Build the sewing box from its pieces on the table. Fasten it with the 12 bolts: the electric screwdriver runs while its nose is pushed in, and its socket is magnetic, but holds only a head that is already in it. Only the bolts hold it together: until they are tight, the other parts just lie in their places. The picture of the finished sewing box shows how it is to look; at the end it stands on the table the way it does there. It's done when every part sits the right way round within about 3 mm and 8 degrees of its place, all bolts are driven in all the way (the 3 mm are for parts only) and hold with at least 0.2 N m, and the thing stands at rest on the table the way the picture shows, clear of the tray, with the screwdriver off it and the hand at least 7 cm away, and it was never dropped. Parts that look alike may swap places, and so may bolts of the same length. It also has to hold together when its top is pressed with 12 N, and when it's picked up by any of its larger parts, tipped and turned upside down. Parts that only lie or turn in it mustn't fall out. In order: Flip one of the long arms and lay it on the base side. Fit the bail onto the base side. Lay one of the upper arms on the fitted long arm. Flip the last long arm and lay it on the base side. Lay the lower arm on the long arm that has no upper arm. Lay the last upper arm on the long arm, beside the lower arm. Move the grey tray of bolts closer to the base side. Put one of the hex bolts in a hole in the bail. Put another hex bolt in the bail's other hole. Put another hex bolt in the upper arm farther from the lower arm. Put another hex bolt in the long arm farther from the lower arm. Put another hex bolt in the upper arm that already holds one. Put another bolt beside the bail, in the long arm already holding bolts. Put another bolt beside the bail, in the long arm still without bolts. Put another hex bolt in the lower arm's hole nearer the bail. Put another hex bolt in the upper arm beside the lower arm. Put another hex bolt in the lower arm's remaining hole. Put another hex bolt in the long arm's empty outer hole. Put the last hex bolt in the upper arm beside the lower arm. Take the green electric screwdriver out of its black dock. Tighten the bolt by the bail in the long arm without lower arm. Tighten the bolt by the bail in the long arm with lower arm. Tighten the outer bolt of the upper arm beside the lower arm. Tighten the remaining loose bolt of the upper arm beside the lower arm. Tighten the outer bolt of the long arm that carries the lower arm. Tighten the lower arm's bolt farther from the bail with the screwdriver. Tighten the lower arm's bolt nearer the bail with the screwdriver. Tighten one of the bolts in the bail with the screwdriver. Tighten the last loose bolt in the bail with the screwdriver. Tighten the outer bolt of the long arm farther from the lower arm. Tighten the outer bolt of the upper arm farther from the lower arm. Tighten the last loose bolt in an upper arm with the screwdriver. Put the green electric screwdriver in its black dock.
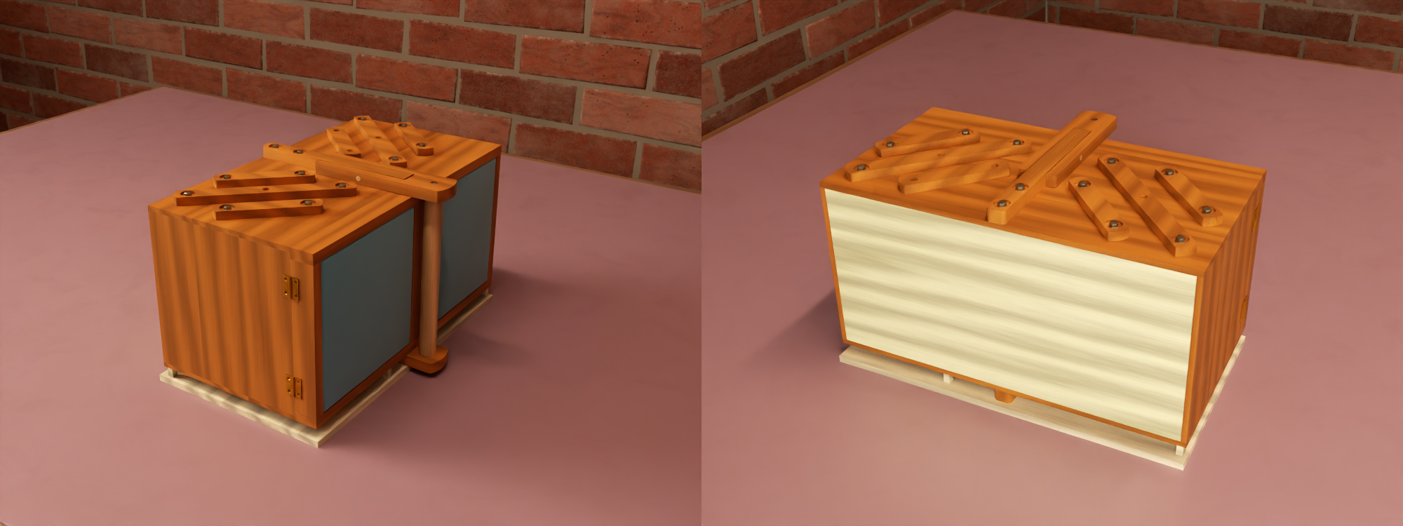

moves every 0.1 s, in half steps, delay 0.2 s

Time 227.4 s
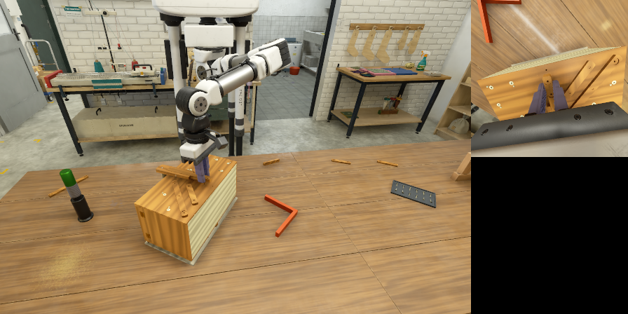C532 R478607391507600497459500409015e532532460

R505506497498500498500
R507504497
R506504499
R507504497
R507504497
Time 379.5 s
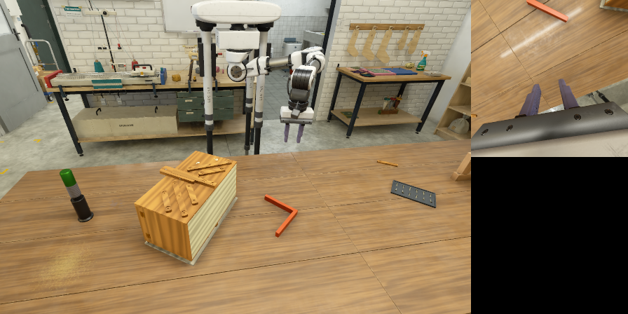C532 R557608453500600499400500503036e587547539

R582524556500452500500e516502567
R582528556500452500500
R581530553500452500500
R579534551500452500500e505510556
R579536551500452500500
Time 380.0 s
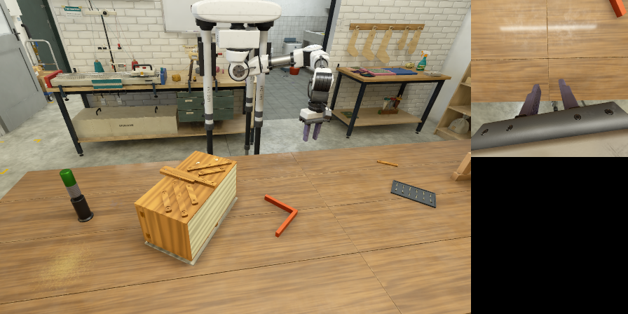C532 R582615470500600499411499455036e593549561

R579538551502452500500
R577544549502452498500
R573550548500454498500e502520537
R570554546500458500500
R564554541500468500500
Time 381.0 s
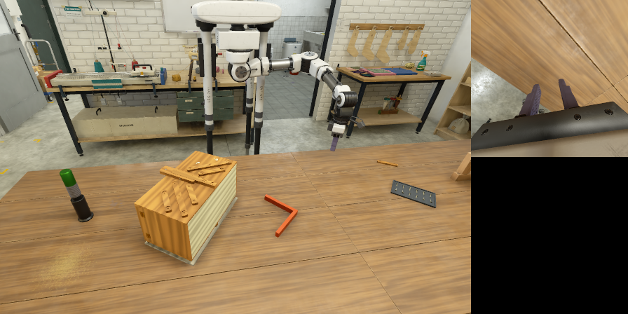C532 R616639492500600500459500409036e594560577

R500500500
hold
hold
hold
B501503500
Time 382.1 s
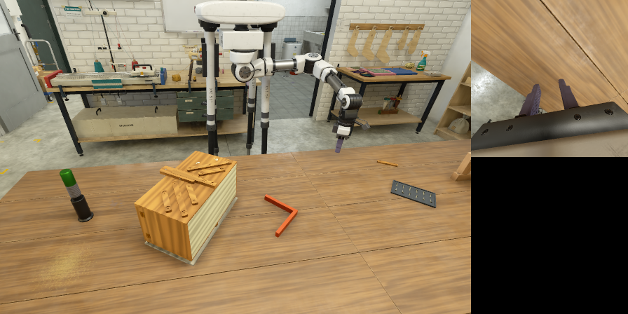C532 R624640492501600500459500409036e603560576

B511538499
B511540500
B512541500
B512542500
B512542499
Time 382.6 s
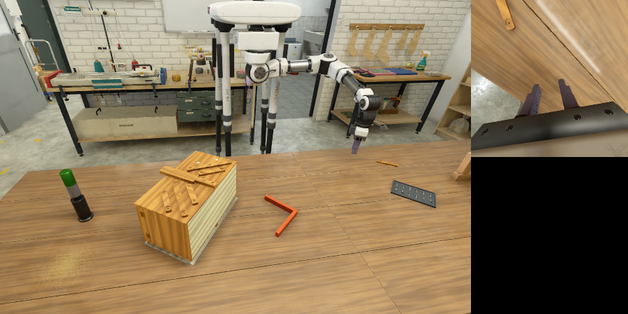C532 R645640489500600500459500409036e624560574

B511541499
B511538499
B510536500
B509532500
B508528500
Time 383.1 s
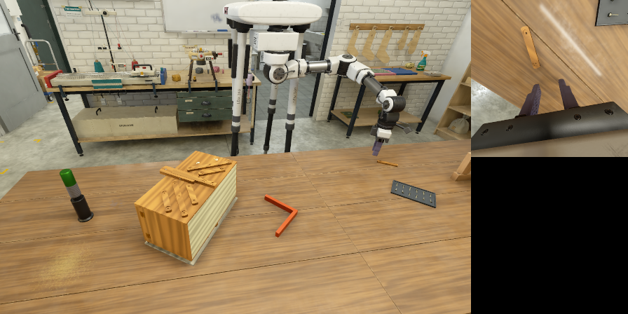C532 R667640486500600500459500409036e646560571

B506523500
B505517500
B503511500
B502506500
hold
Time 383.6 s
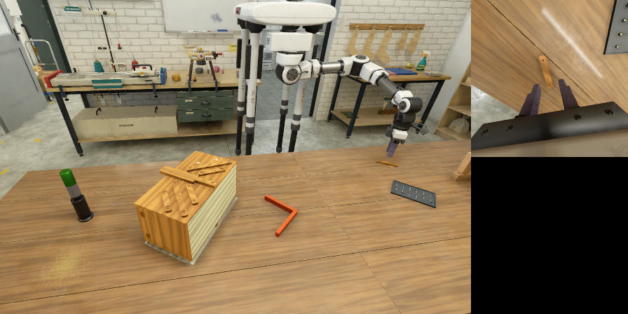C532 R679640485500600500459500409036e657560569

hold
hold
hold
hold
hold
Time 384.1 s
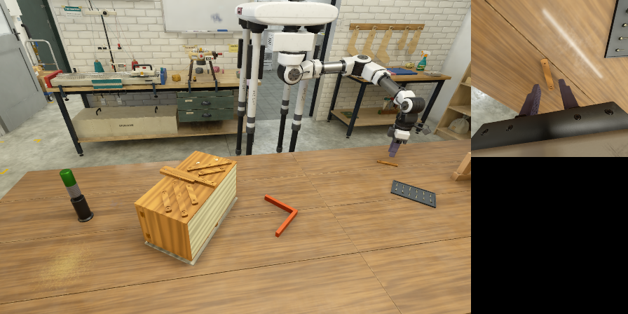C532 R681640484500600500459500409036e658560569

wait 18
R500502500
R500508502
R501516504
R501520504
R499522504
R497520504
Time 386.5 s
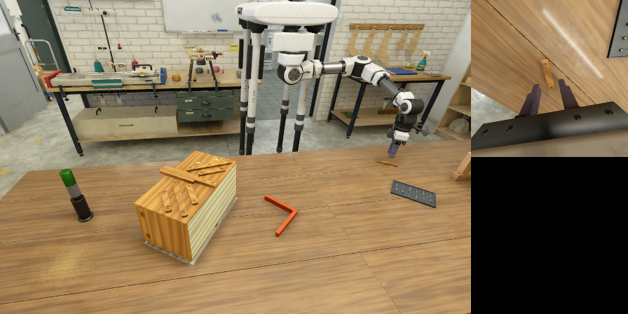C532 R681642485501600500459500409036e658562569

R497518504
R500510502
hold
hold
hold
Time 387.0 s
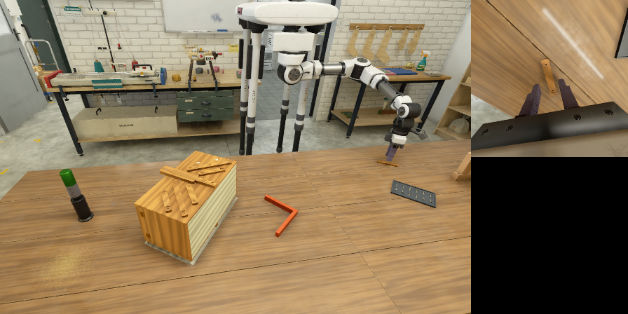C532 R681646485500600500459500409036e658564570

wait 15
R500502500500500500489
R500506498
R502510498
R502518498
R502522498
R503524496
R502520498e501506494
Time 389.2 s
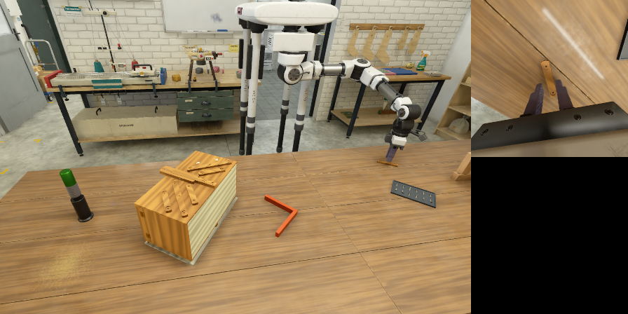C532 R681649485500600500459500409025e659566569

R500514500500498500500
R500508500
hold
hold
R500500500500500500484
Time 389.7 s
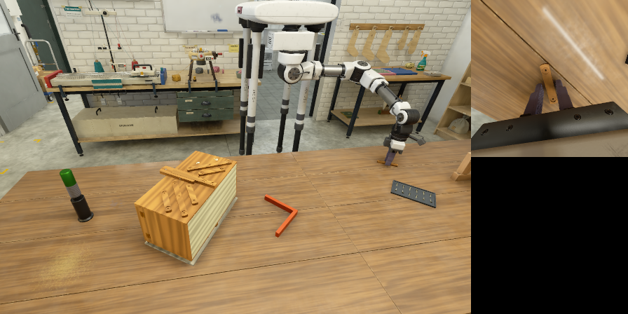C532 R681653485500600500459500409025e659567568

hold
hold
hold
hold
hold
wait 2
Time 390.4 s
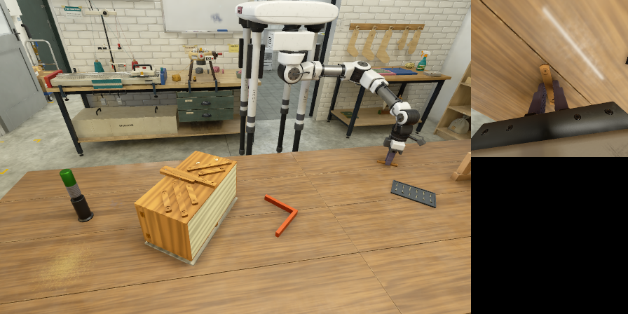C532 R681653485500600500459500409015e659567568

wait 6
R500496500
R500488502
R496472501499500506500
R492450499501500516500
R488428496504500527500e500478486
R483412495507500535500
R477404494508500540500
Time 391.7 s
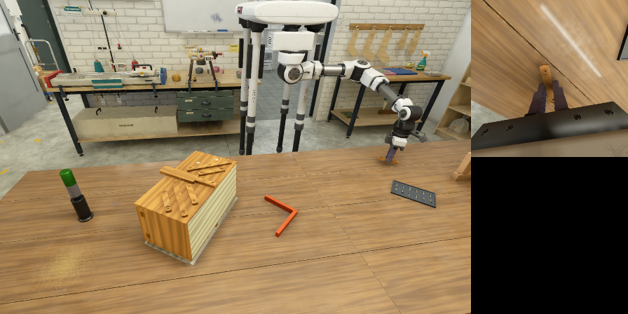C532 R680645485492600501459498409015e659564568

R469404491508500542500
R461400488508502542500
R455402489507502544500e498484459
R448408486507500544500
R440414483507500544500
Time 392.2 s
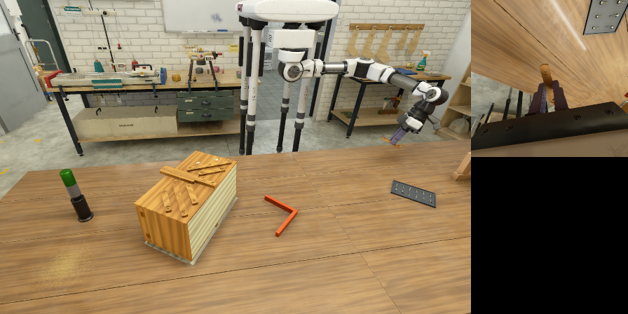C532 R672619482457590507461489408015e659560559

R430420481507500544500
R422426480507500544500e496504473
R416434479507500544500
R412440478507500544500
R412450480507500544500e500522490
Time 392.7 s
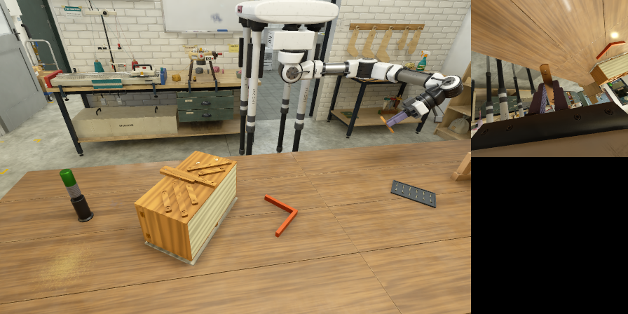C532 R655597478426566512467480408015e658561551

R416470483508500540500
R426486484507498533500
R445496487504498525500
R469500493502500514500
hold
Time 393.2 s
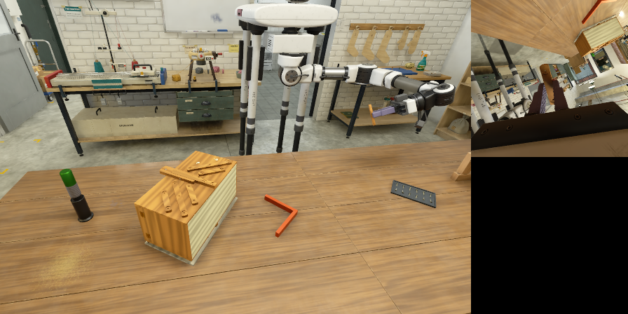C532 R633587473408537515475476406015e658568550

R496502499
hold
hold
hold
hold
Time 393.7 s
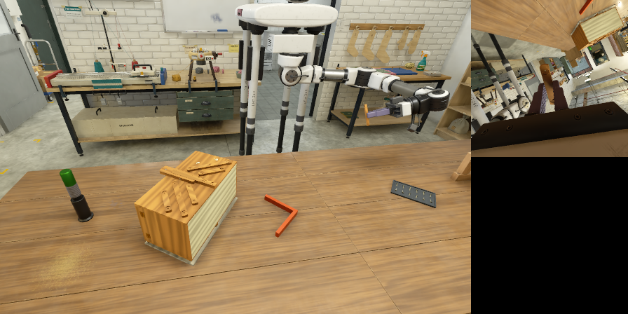C532 R631588473407533515476475406015e658570550

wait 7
R496500497
R487498494494502499500
R471496489486504496500
R448494484477508490500
R429492477470512487500e499492496
R415490473464514486500
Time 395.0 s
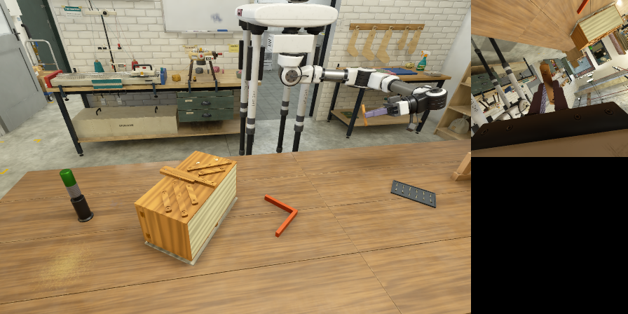C532 R624587470409538515472467410015e658570550

R407490471460518486500e497492481
R403490471460520486500
R401496470462520486500e493490465
R404500469462522486500
R404502469462524484500
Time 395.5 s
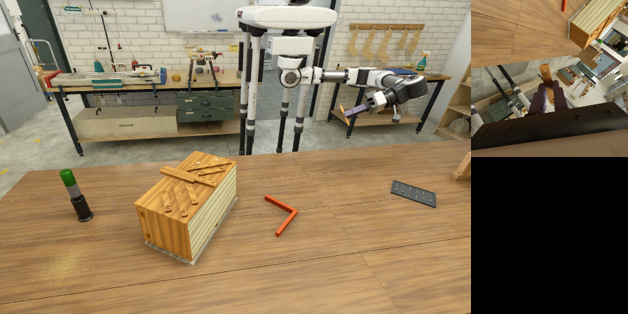C532 R599585463417555513452444432015e657567543

R406502469464526484500e484484445
R406500467464526484500
R404500467466528485500e474476433
R400502468468528483500
R399504470468530483500
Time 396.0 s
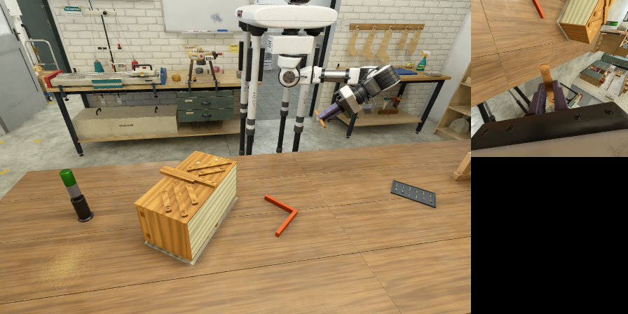C532 R574585454430570511431436468015e652563527

R401506470468532483500e457472425
R406506467470532483500
R406506467472532484500e441466422
R406508467472534484500
R404510467474536482500
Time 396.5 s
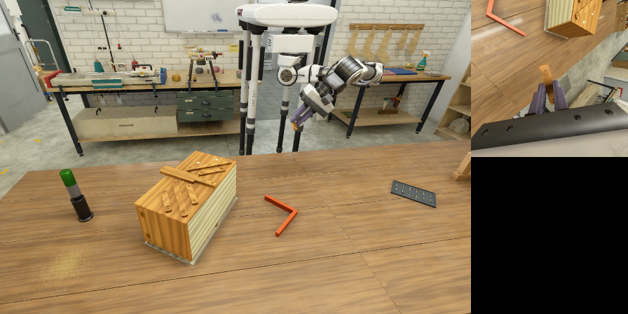C532 R547587446445583509417444508015e639555506

R404514467476536482500e412474426
R402514467476536482500
R404512469479536481500
R406512469481538481500e394478441
R406516469483540481500
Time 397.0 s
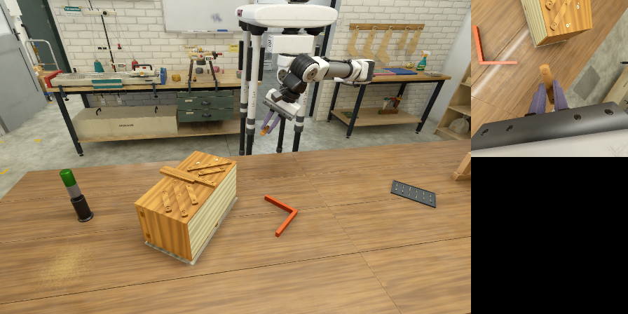C532 R521590437463593506419464547015e615549486

R406520469483540481500
R408524469485540479500e378494463
R410528468487540480500
R412534468487540480500
R417542473489540480500e374514489
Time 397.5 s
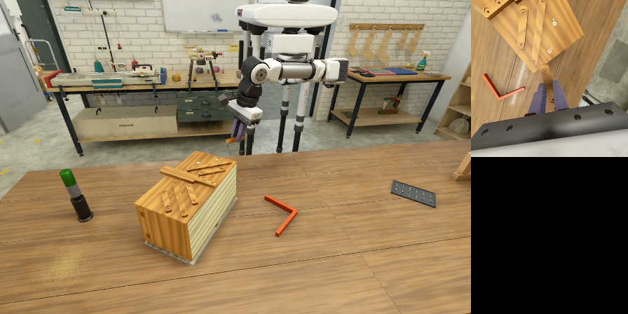C532 R496596429482598503439486578015e582547475

R427546476493536481500
R440542481494532485500
R458534485496522489500
R475522490497514493500
R491510495
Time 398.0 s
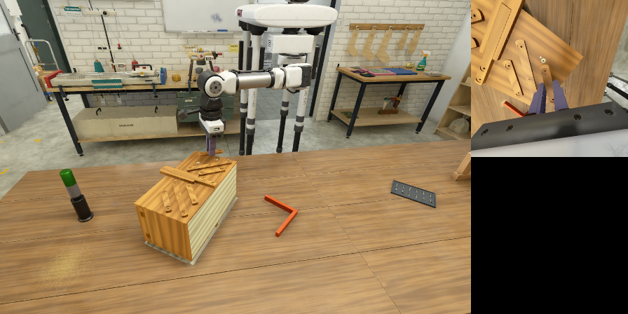C532 R478606423498600500465499594015e554553474

hold
hold
hold
hold
hold
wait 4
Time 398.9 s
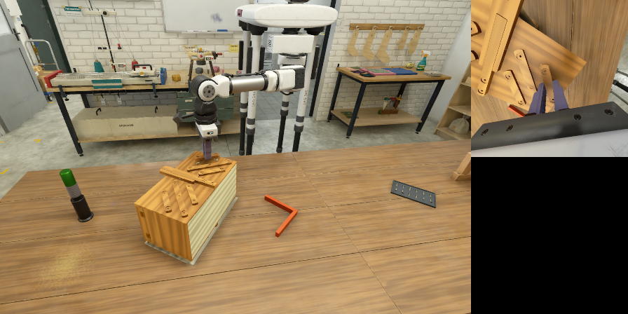C532 R477608422499600499467500594015e551554474

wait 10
R500504500
R500506498500500498500
R503506496
R503506496
R502506498
R500506500
R500506500
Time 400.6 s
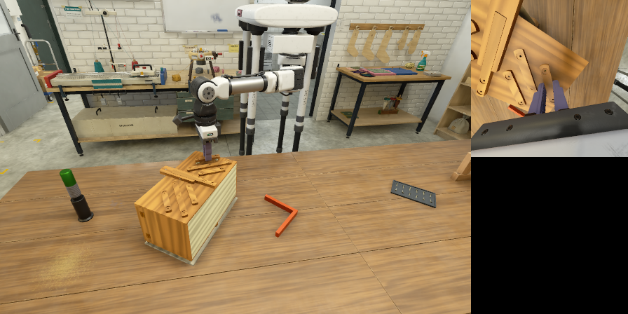C532 R477609422499600500467500594015e551555474

R500506500
R500506500
R498504500500502500514e500494500
R498504500500502500507
hold
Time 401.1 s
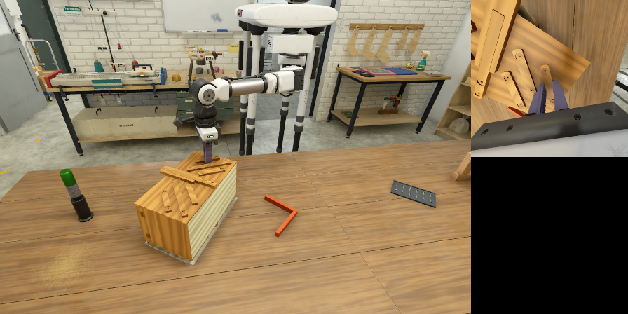C532 R477610422499600500467500594015e551555474

R500502500
hold
hold
hold
hold
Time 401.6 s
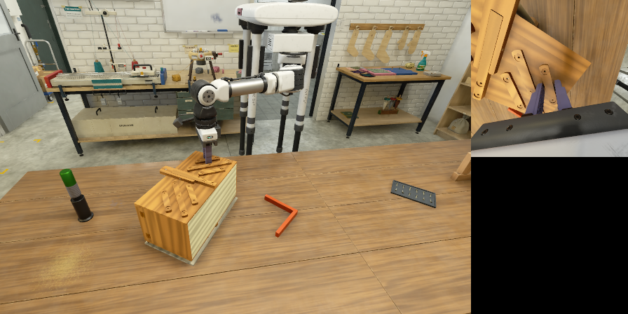C532 R477611422499600500468500595022e551554474

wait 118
R500496500
R500486500
R512478500
R532476501
R558476503500498500500
R578476504502496500500e583478497
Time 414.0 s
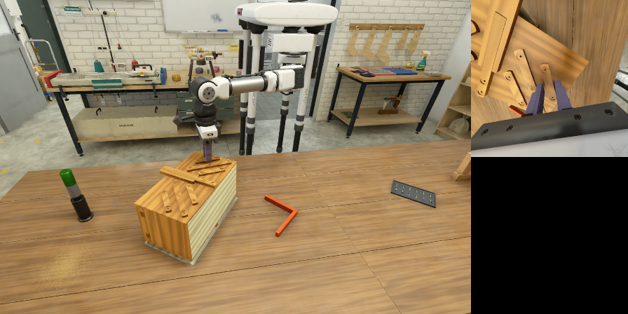C532 R479607422499600499468500595022e554552473

R595478503502492500500
R601482502500486500500e596478507
R605488502500478500500
R607492504502472500500
R608494507502468500540e594484523
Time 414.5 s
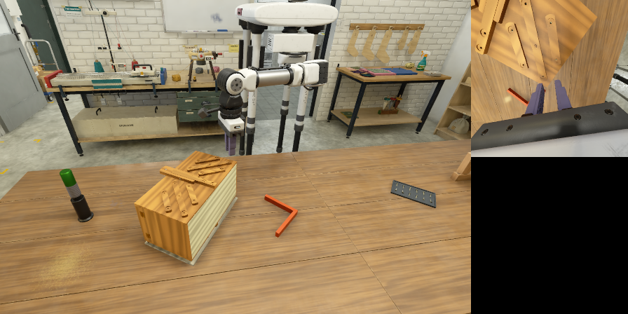C532 R502602422499600499460500592022e579547474

R608498507502464498540
R606498506500462498540
R605500504500462500540e582488533
R607500504500464500540
R606502506502464500540e572490542
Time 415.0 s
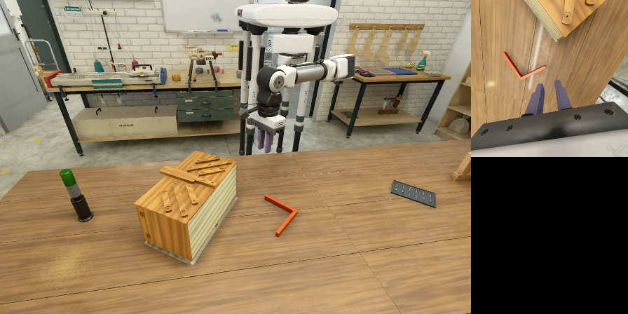C532 R530601424499600499433500574030e603544482

R606506508502462500540
R606508508500462500540e566494545
R606510508500462500530
R604512508502462500500e556496545
R602514508502464500500
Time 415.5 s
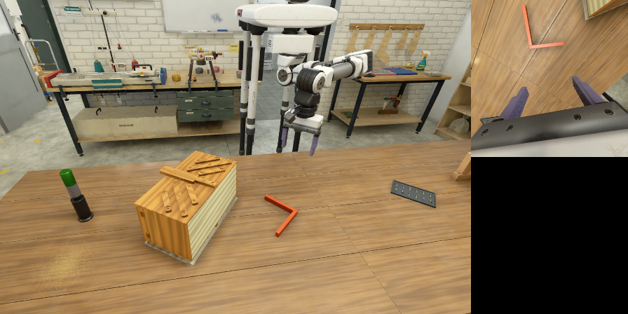C532 R559602426499600499412500547102e622542494

R602516506500464498500
R604516506500462498500e544502545
R604514506500462500500
R606512506500464500500e538502544
R608516507500464500500
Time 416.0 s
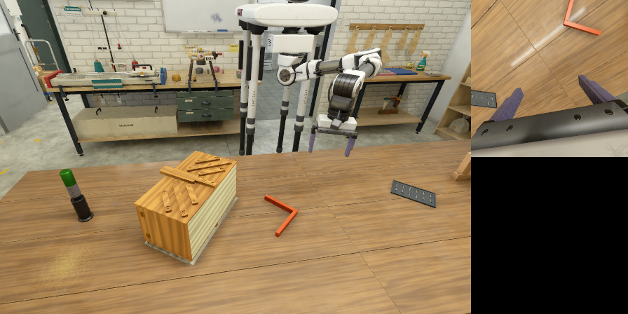C532 R587606428500600499401500513110e635543506

R607520504500462500500e529506537
R605522504500462500500
R605522504500462498500
R604524506500462498500e520512525
R602526506500464500500
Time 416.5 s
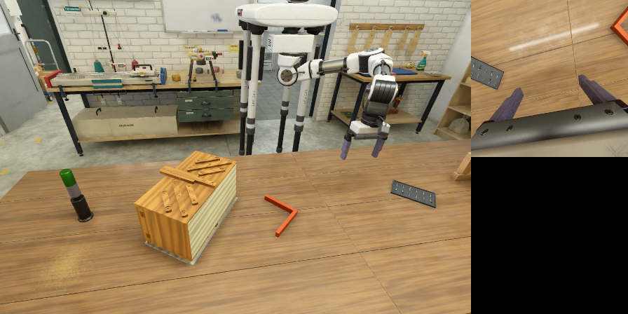C532 R616611429499600499402499478110e643546516

R601528504500464500500e514516516
R601532502500462500500
R599536501500462500500
R599540501500462498500e506526501
R599542503500464498500
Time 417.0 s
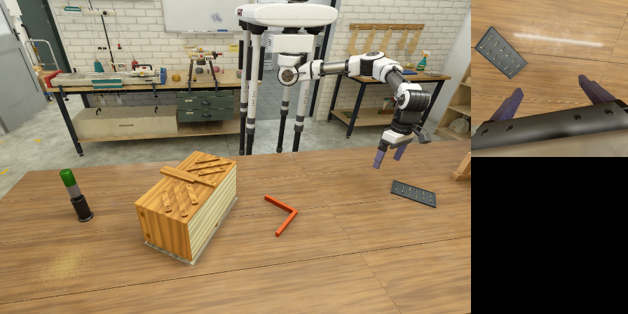C532 R643619430499600500416499446110e647552520

R594546505500466498500
R588556504500468500500e500540488
R579562502498474500500
R566560502498480498500
R552552502500488498500
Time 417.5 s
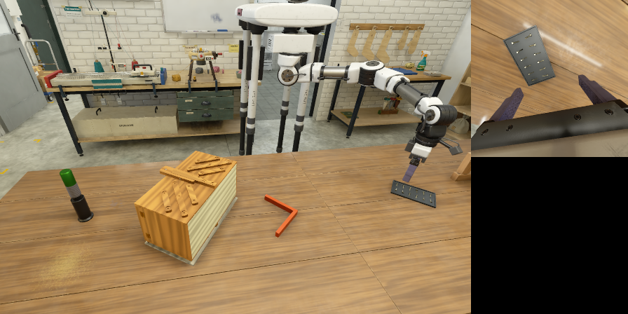C532 R668632431499600500437500422110e647561517

R536536502500494498500
R518522501
R508508501
hold
hold
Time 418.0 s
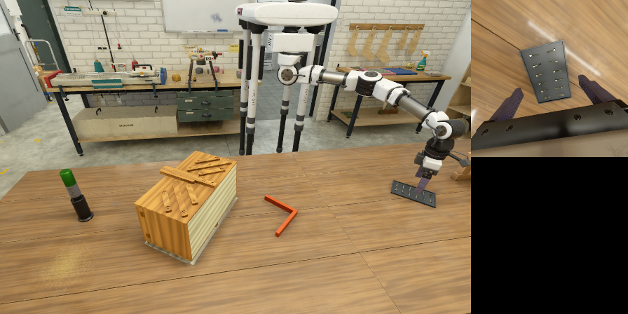C532 R679642431500600500444500417110e646568514

hold
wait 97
R500506500
R500512500
R500520500
R500526500
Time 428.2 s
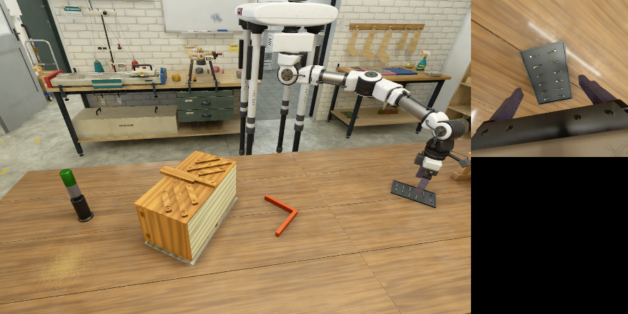C532 R679643432500600500444500417110e646569514

R500532502
R500534502
R500530502
R500522500
R500516500
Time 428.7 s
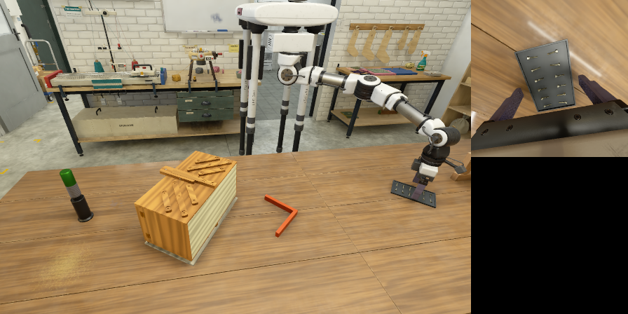C532 R679650432500600500444500417110e645573514

R500510500
hold
hold
R500500500500500500468
hold
